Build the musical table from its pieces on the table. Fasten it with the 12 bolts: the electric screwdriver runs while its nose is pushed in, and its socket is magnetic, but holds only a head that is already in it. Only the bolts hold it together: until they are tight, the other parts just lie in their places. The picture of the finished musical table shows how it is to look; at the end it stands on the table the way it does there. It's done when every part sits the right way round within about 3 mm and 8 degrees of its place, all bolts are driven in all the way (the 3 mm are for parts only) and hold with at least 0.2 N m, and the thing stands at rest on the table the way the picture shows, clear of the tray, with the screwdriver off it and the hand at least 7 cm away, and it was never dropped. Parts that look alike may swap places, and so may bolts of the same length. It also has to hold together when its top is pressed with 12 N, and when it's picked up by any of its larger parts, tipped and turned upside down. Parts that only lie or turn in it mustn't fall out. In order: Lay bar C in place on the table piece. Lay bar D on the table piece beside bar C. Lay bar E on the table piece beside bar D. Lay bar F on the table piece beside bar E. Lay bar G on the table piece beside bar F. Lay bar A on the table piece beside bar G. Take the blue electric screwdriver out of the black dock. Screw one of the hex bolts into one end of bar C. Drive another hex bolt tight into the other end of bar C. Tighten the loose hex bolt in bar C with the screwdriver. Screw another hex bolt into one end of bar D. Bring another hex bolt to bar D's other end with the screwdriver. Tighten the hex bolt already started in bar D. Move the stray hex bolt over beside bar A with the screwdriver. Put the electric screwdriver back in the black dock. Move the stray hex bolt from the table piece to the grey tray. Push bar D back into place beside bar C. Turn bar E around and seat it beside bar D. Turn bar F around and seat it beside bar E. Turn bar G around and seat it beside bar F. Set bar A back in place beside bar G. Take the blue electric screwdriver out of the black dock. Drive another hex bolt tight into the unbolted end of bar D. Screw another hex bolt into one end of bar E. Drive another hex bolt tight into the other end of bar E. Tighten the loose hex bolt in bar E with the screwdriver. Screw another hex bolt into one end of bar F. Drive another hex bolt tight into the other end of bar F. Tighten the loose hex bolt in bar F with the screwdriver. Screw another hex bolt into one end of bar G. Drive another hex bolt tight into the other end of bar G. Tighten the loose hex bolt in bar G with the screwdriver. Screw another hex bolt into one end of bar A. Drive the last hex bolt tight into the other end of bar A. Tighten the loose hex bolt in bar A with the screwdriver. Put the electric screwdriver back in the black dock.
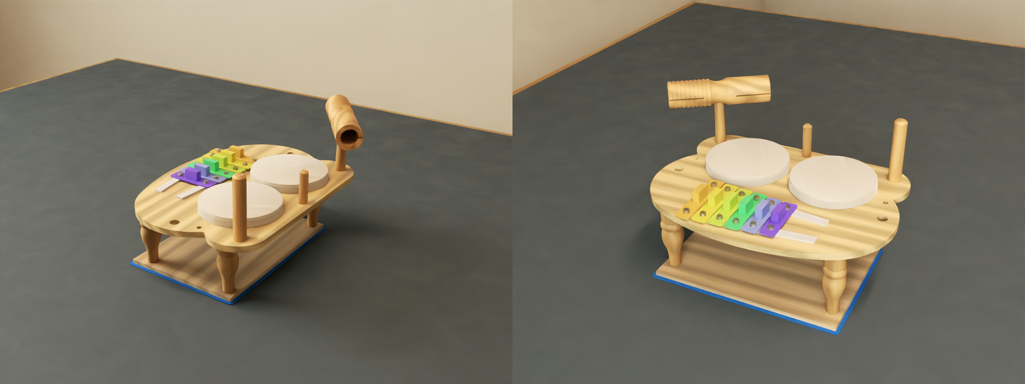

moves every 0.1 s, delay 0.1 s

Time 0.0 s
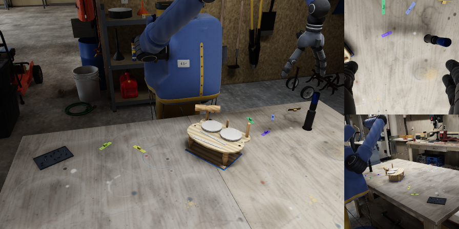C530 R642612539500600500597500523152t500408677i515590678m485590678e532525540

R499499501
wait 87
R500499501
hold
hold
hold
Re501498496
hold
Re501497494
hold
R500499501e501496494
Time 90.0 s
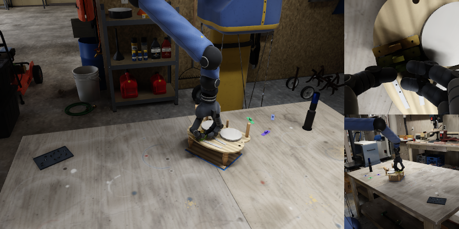C530 R536673503500600500589500546010t500481659i515517661m485510659e467533569

Rt500498500
hold
Ri500500499
hold
R501497501
R501495501
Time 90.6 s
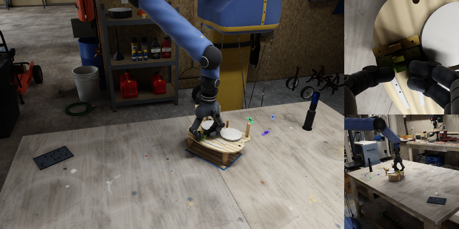C530 R536673503500600500589500546021t500478659i515521660m485520660e467533569

R501492501
R501488501
R502486499
R503485496
R503487496
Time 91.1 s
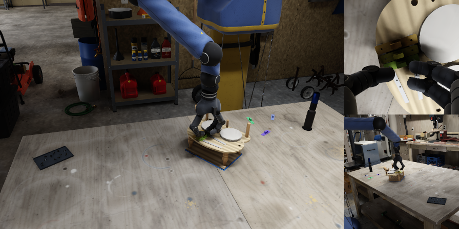C530 R536669503501600500589500546021t500478659i515521660m485520660e466532569

hold
hold
hold
hold
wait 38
R500491501
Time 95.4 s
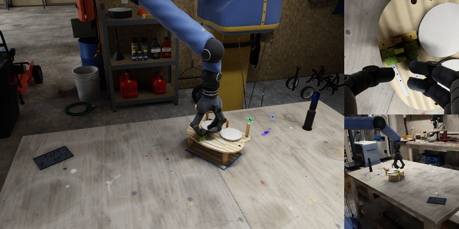C530 R536666502500600500589500546021t500478659i515521660m485520660e467530569

R500480501m500501500
R503470504500498500500e496486502
R506464507500496500500
R514463514500494501500
R524469524500493501500t500499500i500501500
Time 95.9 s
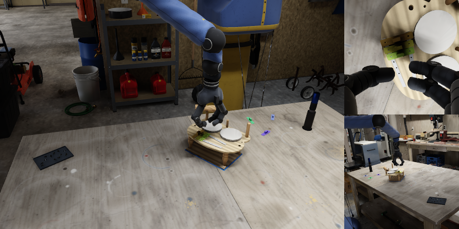C530 R538653503500600499587500550021t500478659i515521660m485521660e464523571

R531478531501492500500
R535486533501491500500e507495494
R536494535501490500500
R537497537501490500500
R536498538501489500500
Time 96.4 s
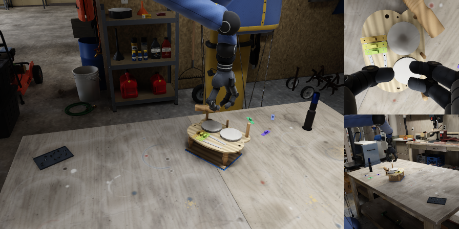C530 R553645518500600499578500562022t500477659i515521660m485521660e466521569

R535497537500488500500e514500489
R534497538500488500500
R533498537501488500500
R533499536501488500500
R534498537501488500500
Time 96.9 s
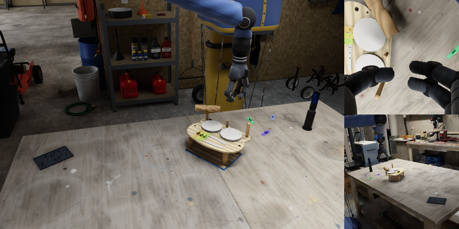C530 R572644538500600499563501578022t500477659i515521660m485521660e475521562

R535498538501487500500e526498484
R536499536501488499500e533486481
R536501537500488499500
R534503538500488500500e534502483
R533503536501489500500
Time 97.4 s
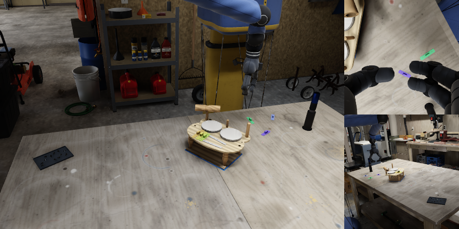C530 R591645558500600499543501590022t500477659i515521660m485521660e492519552

R532508533501489500500
R529518530500489500500
R524527527500490500500e530523491
R517536522500491499500
R511542514500492499500
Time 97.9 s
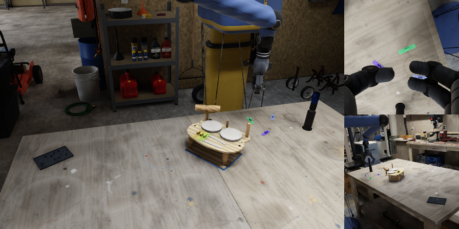C530 R607653575499600500523500597022t500477659i515521660m485521660e514527543

R505544509500493500500
R502538504500495499500e498535504
R501530502500497499500
R499521502
R500510500
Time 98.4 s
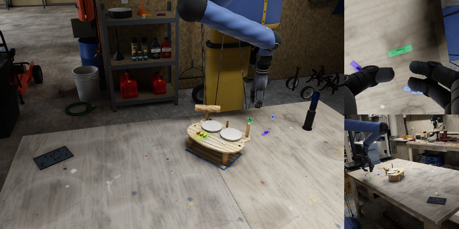C530 R610675579500600501512499599022t500477659i515521660m485521660e519545544

hold
R501499501
hold
hold
hold
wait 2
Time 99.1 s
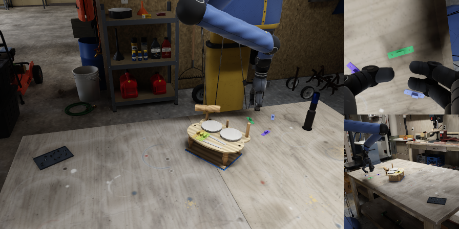C530 R610678579500600500512500599022t500477659i515521660m485521660e518547545

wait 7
R500502501
R499508500
R498515500
R496520501
R496523502
R497523501499500500500
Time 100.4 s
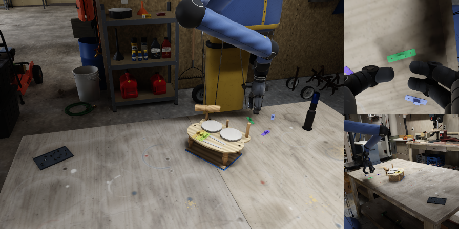C530 R609684578500600500512500599022t500477659i515521660m485521660e517551546

R498522501
R499517501
R500511500
R501506501
R502503501
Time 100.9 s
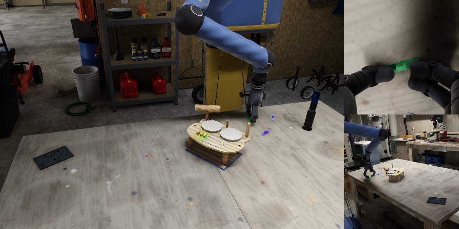C530 R607695578500600500512500599022t500477659i515521660m485521660e517558548

hold
hold
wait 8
R501500501
R502500502t500503500i500498500m500497500
R502500502t500506500i500495500m500495500
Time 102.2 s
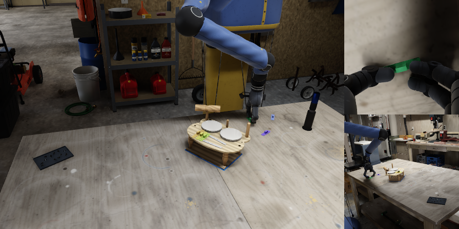C530 R608697578500600500512500599022t500477659i515521660m485521660e517559549

Rm500495500
Rt500504500i500495500m500495500
Rt500498500i500495500m500495500
Ri500501500m500495500
Ri500501500m500495500
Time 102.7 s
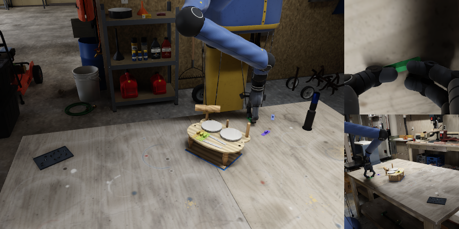C530 R608697578500600500512500599012t500481659i515516660m485514660e518559548

Rm500495500
Rm500495500
Rt500503499i500498499m500499499
Rt500505499i500496499m500500499
Rt500505499m500500499
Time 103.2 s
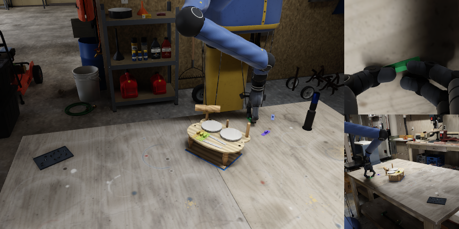C530 R608697578500600500512500599009t500481659i515517660m485508660e518559549

Rt500503499
Rt500503499
Ri500496499m500499500
hold
hold
hold
Ri500496498
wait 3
R500497501
R500488501e497491498
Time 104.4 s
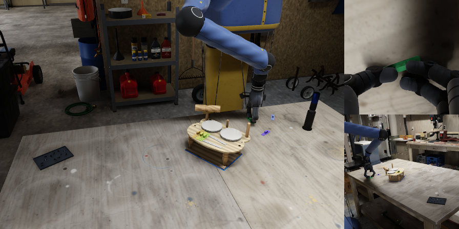C530 R608697578500600500512500599007t500482659i515516660m485508659e518559548

R500478501
R502468501500502500500
R502461502500504500500
R501455502500505500500e495472494
R499452503500506501500
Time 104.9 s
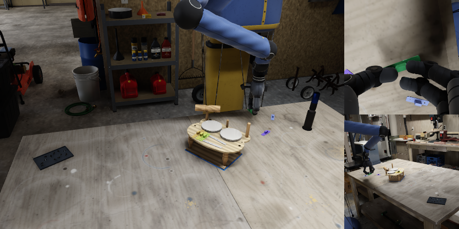C530 R608682579501600499516500599007t500482659i515516660m485508659e516551547

R498449501500507501500
R497449499501508501500e490465498
R494453493501509501500
R491457487501509501500
R484465479501510501500
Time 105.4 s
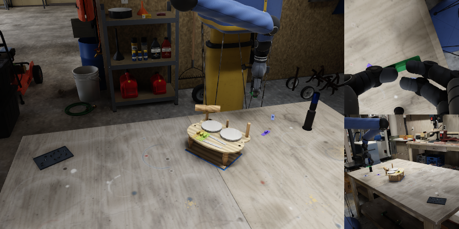C530 R606655576501600499530501595007t500482659i515516660m485508659e512533545

R478473472500510500500e466473511
R473484468500510500500e468467512
R471490467500510501500e468473514
R470492464500511501500
R469496464500511500500e465494517
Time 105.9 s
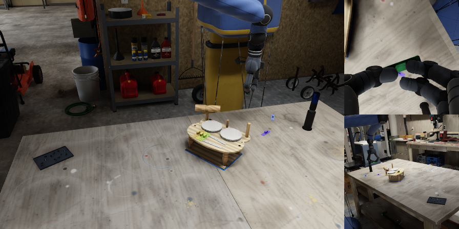C530 R592645560500600499548500588007t500483659i515516660m485508659e495518550

R469498464500511500500
R470499465500511501500
R470500466500511501500
R470498465499511500500e477499514
R469499465499511500500
